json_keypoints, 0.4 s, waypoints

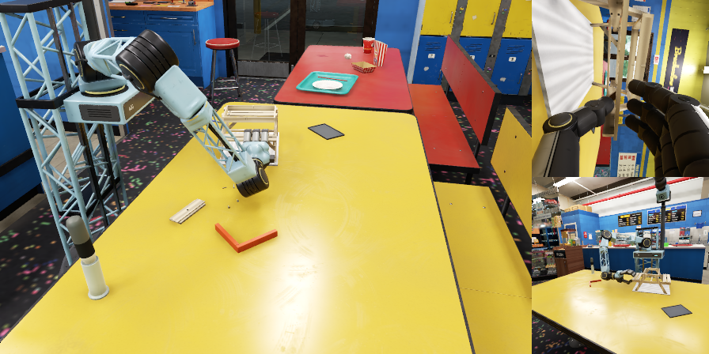R 602 24 108, -9 100 4, -2 -4 100, 18, tips 0 -22 176, 30 20 179, 0 20 178, -30 19 178. Base. Camera 826 -1326 729, -12 86 -49, 99 14 -1
{"arm": {"points": [613.0, -95.6, 102.9, 602.5, 24.6, 88.5, 601.7, 23.0, 126.7], "thumb": [0.0, -21.8, 176.1], "index": [30.3, 19.6, 178.6], "middle": [0.0, 19.8, 178.0], "ring": [-30.3, 19.2, 178.3]}, "base": [0.0, 0.0, 0.000]}

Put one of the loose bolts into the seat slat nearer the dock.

{"arm": {"points": [615.9, -135.5, 125.7, 606.5, -15.2, 111.4, 605.9, -16.8, 149.7], "thumb": [0.0, -21.6, 176.2], "index": [30.3, 19.7, 178.5], "middle": [0.0, 20.0, 177.9], "ring": [-30.3, 19.4, 178.2]}, "base": [-0.3, 0.1, 0.000]}
